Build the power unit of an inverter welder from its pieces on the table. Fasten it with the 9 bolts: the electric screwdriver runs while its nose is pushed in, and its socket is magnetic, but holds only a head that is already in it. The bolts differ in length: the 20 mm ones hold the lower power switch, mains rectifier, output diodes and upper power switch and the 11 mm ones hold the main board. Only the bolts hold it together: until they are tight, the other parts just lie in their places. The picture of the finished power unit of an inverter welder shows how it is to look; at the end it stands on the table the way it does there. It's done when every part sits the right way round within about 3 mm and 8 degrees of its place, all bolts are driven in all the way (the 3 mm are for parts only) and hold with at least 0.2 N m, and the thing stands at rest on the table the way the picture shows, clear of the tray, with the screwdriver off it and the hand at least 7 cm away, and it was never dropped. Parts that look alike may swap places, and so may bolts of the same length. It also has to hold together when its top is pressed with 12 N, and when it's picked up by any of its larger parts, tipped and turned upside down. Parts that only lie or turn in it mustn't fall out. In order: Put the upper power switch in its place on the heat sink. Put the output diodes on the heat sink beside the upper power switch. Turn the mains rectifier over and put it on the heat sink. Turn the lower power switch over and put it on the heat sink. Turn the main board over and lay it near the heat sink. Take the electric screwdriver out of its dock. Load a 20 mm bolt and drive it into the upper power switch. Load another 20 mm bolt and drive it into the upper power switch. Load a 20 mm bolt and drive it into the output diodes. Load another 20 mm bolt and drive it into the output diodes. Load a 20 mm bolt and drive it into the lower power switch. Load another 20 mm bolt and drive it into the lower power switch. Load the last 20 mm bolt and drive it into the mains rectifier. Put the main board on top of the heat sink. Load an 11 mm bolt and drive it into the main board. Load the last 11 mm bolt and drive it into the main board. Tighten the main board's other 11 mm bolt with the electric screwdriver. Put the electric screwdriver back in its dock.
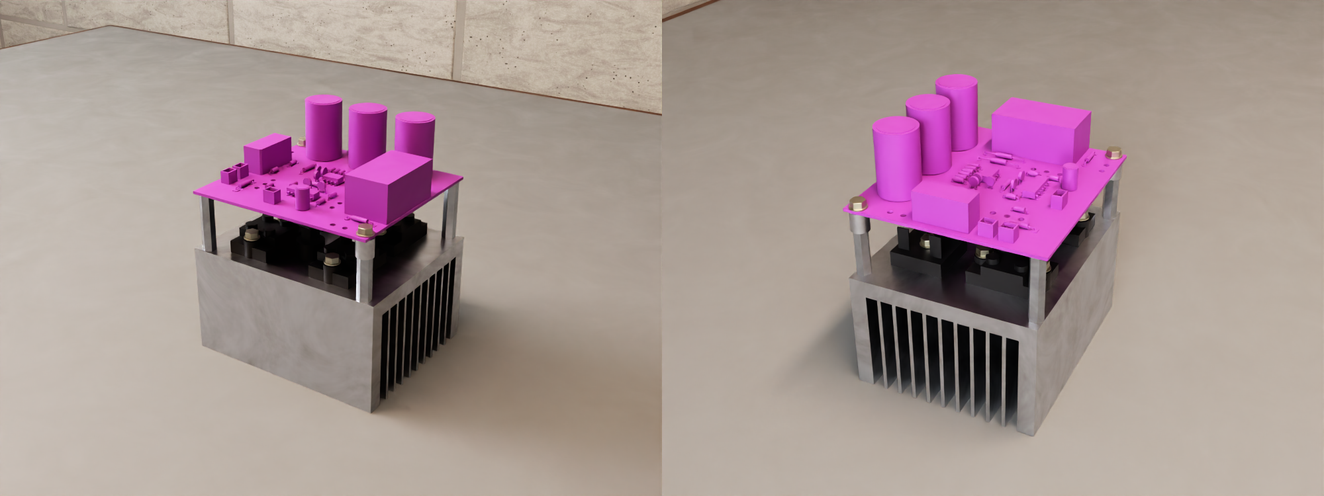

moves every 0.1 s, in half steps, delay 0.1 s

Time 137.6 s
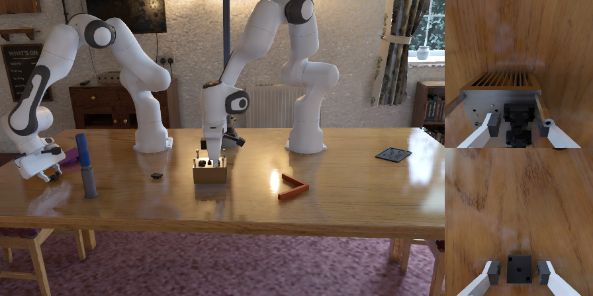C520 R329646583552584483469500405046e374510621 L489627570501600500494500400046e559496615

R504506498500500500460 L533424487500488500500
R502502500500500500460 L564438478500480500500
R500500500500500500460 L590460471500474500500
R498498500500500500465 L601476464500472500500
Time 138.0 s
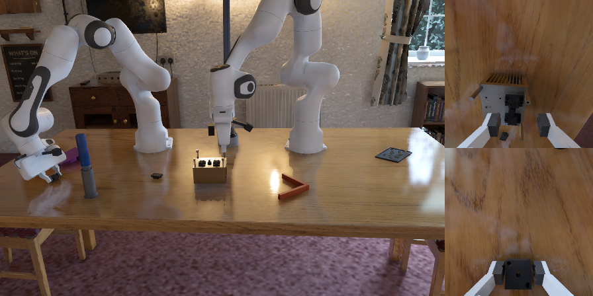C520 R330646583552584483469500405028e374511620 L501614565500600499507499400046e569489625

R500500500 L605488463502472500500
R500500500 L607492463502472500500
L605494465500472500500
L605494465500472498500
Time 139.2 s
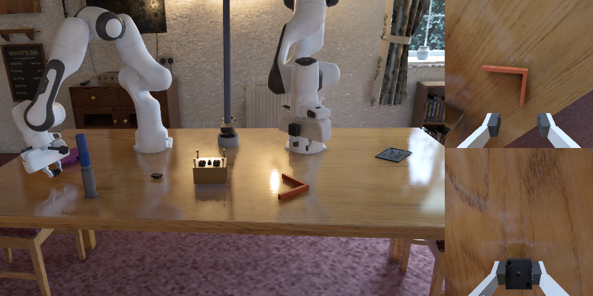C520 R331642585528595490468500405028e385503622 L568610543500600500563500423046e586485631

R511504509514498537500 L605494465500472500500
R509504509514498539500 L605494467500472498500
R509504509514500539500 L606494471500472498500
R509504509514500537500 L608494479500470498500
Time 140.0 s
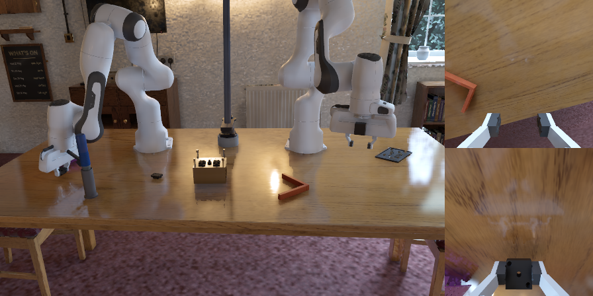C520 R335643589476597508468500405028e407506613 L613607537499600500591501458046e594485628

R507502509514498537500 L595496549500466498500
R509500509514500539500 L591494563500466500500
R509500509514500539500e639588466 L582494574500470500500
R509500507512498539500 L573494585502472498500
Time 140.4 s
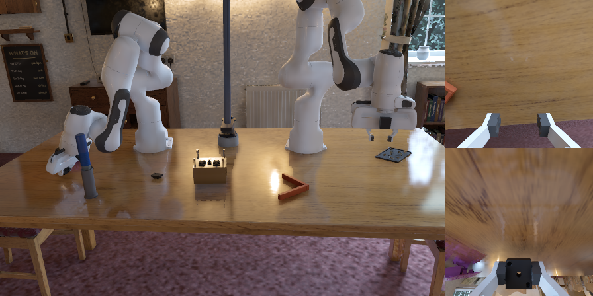C520 R337643591452586517468500405028e431519605 L633606549499600499598501481046e597484636

R509500507512500537500 L565496590502472498500
R509500507512500535500 L561496592502472500500
R507502505511498529500 L559496593502472500500
R504508504508498521500 L559494593500472500500
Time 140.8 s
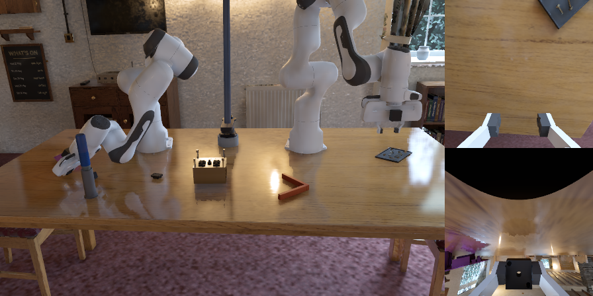C520 R339643592433570523468500405028e455539605 L646605569500600500600500502046e598484649

R504512502505500512500 L559496593500472500500
R502512502503500506500 L559500593502472500500
R500510502 L559502593502474500500
R500508500 L559506593502474500500
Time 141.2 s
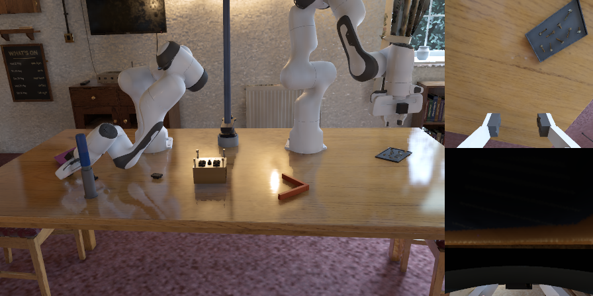C520 R339645593428566524469500405028e460547607 L659605589499600500597501522046e596484659

L559510591502472500500
R500502500 L557514589502472500500
L552516581502476498500
L545514566502480498500
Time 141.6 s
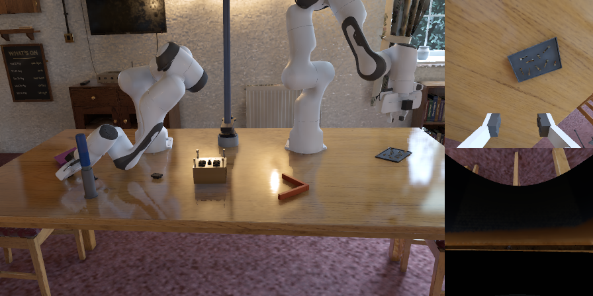C520 R339646593429566524469500405028e460547606 L671608607499600500591501541046e595484660

L533512549502486500500
L521508534502490500500
L512506519
L507502507500498498500
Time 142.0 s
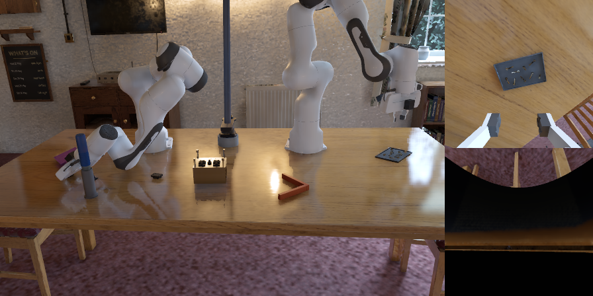C520 R339646593429566524469500405028e460547606 L676610615499600500588501548046e597484659

hold
hold
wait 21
R500500500500500500514
R500500500500500500513
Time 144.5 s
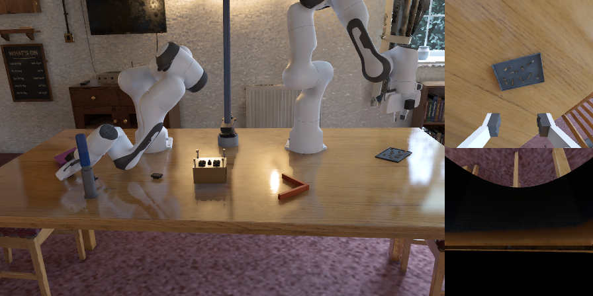C520 R339646593429566524469500405028e460547606 L676610615500600500587500549046e597484659

hold
hold
hold
hold
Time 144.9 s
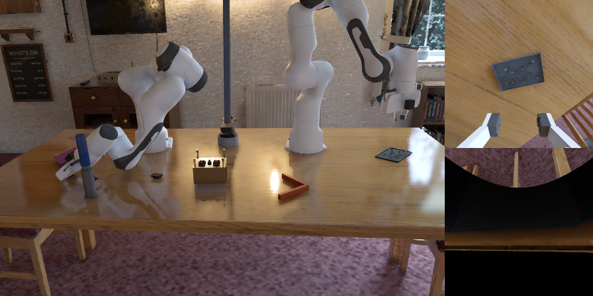C520 R339646593429566524469500405041e460547606 L676610615500600500587500549046e597484659

hold
R508488497
R514474495498500498500
R514468495494500480500
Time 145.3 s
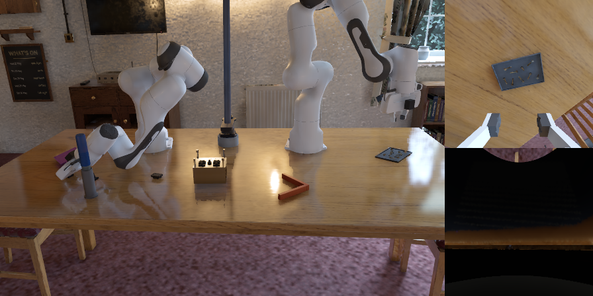C520 R341644592429566523469500405041e461544608 L676610615500600500587500549046e597484659

R506472499488502461500
R496480502482502443500
R490488505480502436506e290330529 L500500500
R484490506477502434500
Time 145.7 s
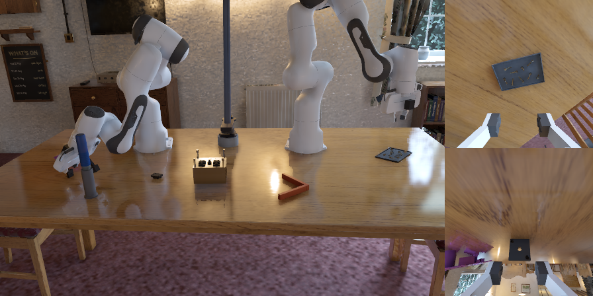C520 R341640593457589516468502405041e431512610 L676610615500600500587500549046e597484659

R486492503475502432500e309398583
R484490502475502432500
R484488500475500432500
R486490503475500432500
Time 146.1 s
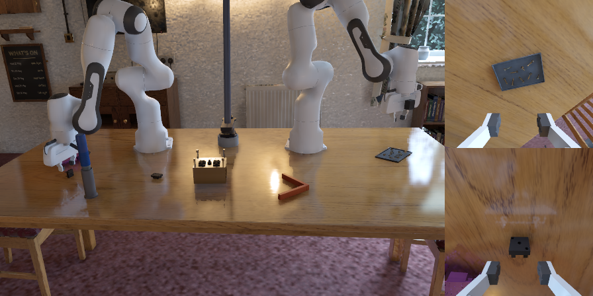C520 R338638593503600500469501405047e398497625 L676610615499600500587500548046e597484659

R486492503477502434500 L500500502
R488496503480502442500e443518498
R490498503483502451500
R494500503486500465500
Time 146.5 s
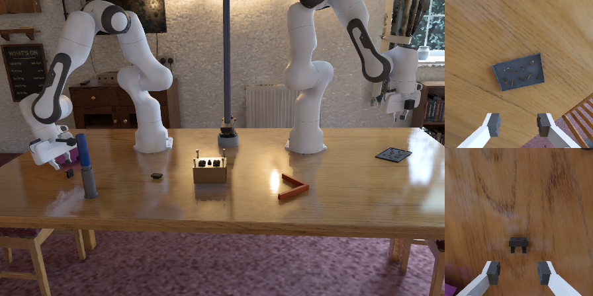C520 R336637594543589486469501405047e385500627 L676610615500600500587500548046e597484659

R496500500492500477500
R498502500495500486500
hold
hold
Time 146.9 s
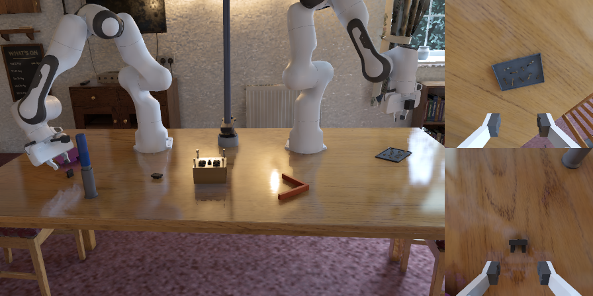C520 R335637594552583483469500405047e381502626 L676610615500600500587500549046e597484659

hold
R500500500
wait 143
R502504500
R508518497
R516530496502502500500
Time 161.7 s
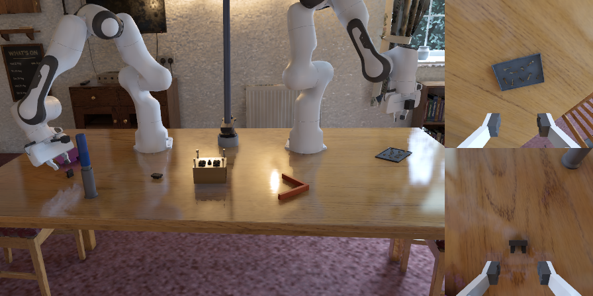C520 R336639594552583483469500405047e381503625 L676610615500600500587500549046e597484659

R521538494
R520534494
R514526497
R508514499
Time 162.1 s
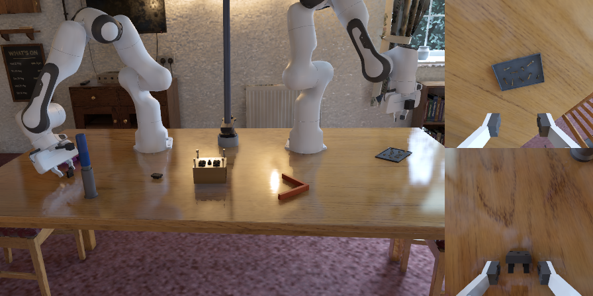C520 R340646593552583483468501405047e380506621 L676610615500600500587500548046e597484659

R506508499
hold
R502502498
R500500498500500500460
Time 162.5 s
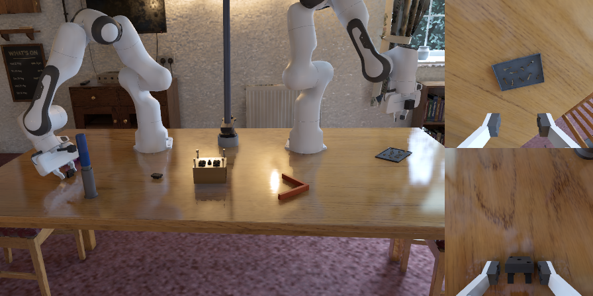C520 R340647592552584483468500405047e380507621 L676610615500600500587500549046e597484659

R500500500500500500460
R500500500500500500460
R500500500
R500500500500500500469
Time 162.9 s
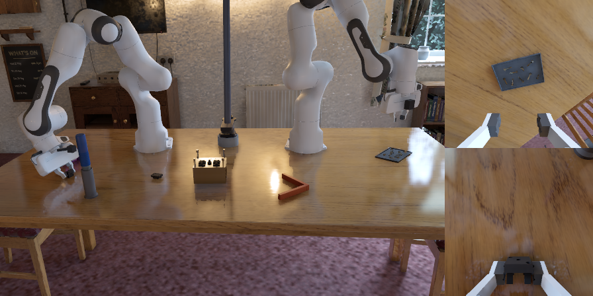C520 R340647592552584483468501405028e380507621 L676610615500600500587500549046e597484659

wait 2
R502492500500500502500
R502482500500500504500
R500478498503500514500
R500486500509500525500
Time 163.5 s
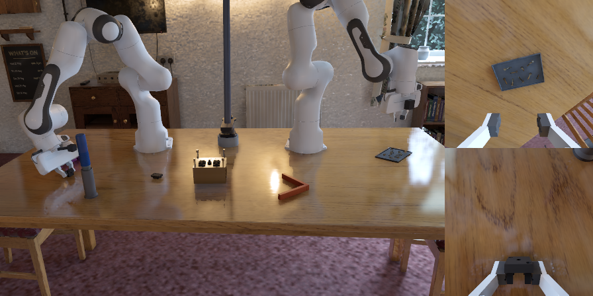C520 R340645592550585483468500405028e382504623 L676610615500600500587500549046e597484659

R504494500511500533500
R504498500514500535500
R502500498514498537500
R502500498514498537500e545494487
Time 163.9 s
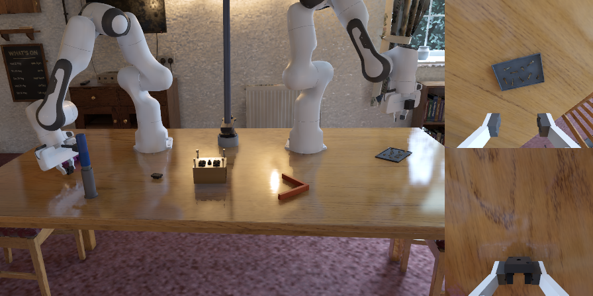C520 R341643592530595490467500405028e390500624 L676610615500600500587500548046e597484659

R504502500514500537500
R504502500512500539500
R502502500514498539500
R502502500514498537500
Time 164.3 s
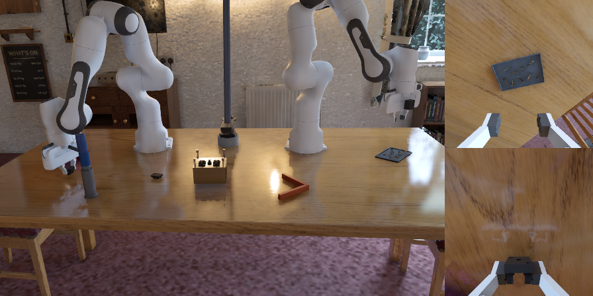C520 R341643592503600499468500405028e400500620 L676610615500600500587500549046e597484659

R502502500514500537500
R502502498512500539500
R504502498512500539500
R502502500514500539500
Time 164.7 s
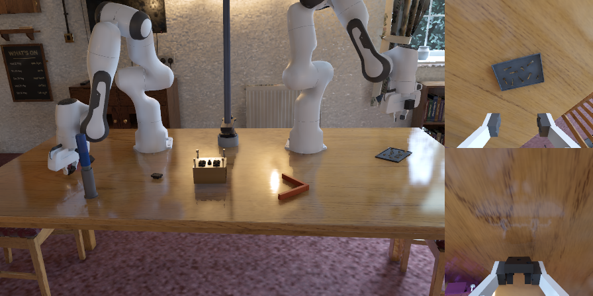C520 R342643592477597508468500405028e414506613 L676610615500600500587500549046e597484659

R502500500514498539500
R502500498514498539500
R502500498512498537500
R502500498512498537500e638610494
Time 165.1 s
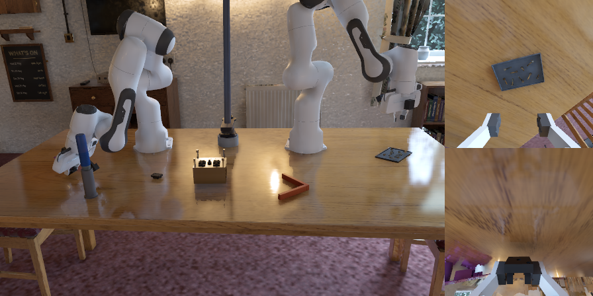C520 R342643592450585517468500405028e439521606 L676610615500600500587500548046e597484659

R502500498512500537500
R504500498511500533500 L500500498
R502502498509498525500
R502506500506498518500
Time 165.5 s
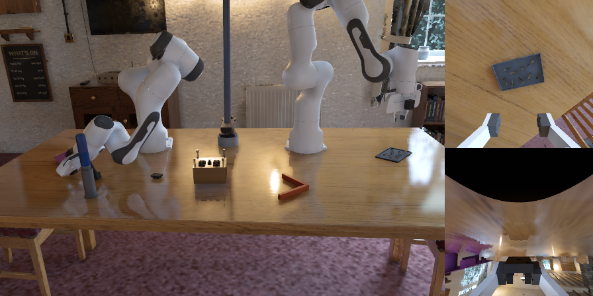C520 R342643592434571523467500406028e462543609 L676610615500600500587500548046e597484659

R500510500505500512500
R500512500
R500510500
R500508500
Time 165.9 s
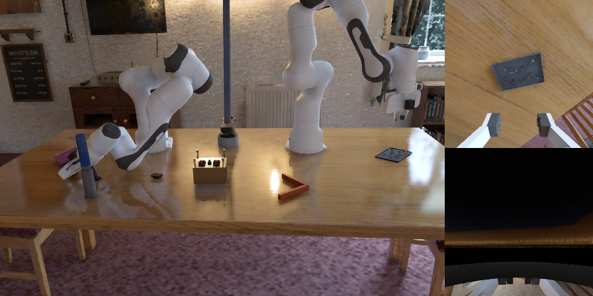C520 R343645592429566525467500405028e465550610 L676610615500600500587500549046e597484659

hold
hold
R500500500
hold
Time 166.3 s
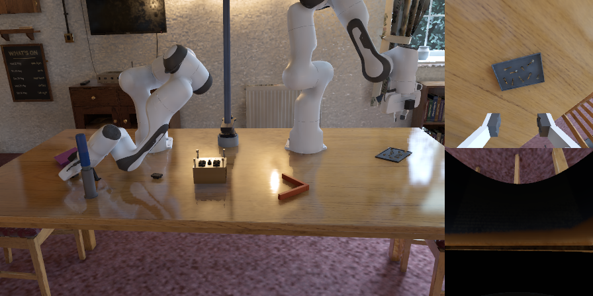C520 R343646592429566525468500405028e465550610 L676610615500600500587500548046e597484659

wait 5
R500500500500500500514
R500500500500500500513
hold
hold
hold
